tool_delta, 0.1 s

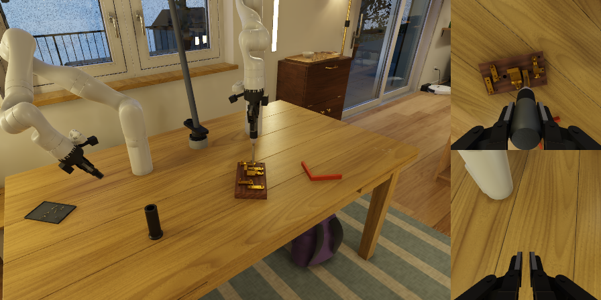R -492 553 867, 35 86 37, 72 0 -69, 10. L 98 440 1019, 1 100 -1, 28 1 96, 31. Camera 687, -1 48 88, 100 3 0

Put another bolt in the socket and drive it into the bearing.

R457470484502482497500 L500500502500500500469
